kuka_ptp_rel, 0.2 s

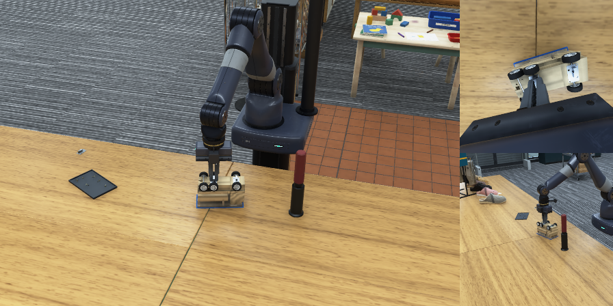R joints 6 42 78 0 59 157, 556 -50 95, 0 0 -100, -30 95 0, 5. Torso joints 430. Base. Camera 2003 400 1120, -82 -23 -53, -27 96 1

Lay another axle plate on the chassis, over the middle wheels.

PTP_REL {A1 0.10, A2 -0.04, A3 0.07, A4 -0.03, A5 -0.10, A6 -0.08}
GRIP(18.5)
